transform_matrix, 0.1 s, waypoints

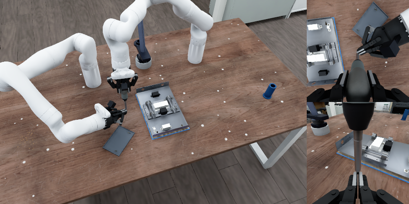R 392 -232 87, -42 80 -44, 89 47 0, 2. L 381 -210 247, 0 -1 -100, -13 -99 1, 34. Camera 1131 -337 1096, -58 21 -78, 32 95 1
right matrix: -0.204 0.885 -0.418 0.392 0.388 0.465 0.796 -0.232 0.899 0.000 -0.439 0.087; gripper: 0.002
left matrix: 0.991 -0.134 0.004 0.381 -0.134 -0.991 -0.011 -0.210 0.005 0.010 -1.000 0.247; gripper: 0.034

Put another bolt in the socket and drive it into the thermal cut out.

right matrix: -0.204 0.885 -0.418 0.392 0.388 0.465 0.796 -0.232 0.899 0.000 -0.438 0.087; gripper: 0.000
left matrix: 0.959 0.284 0.012 0.381 0.284 -0.959 -0.009 -0.210 0.009 0.012 -1.000 0.247; gripper: 0.000
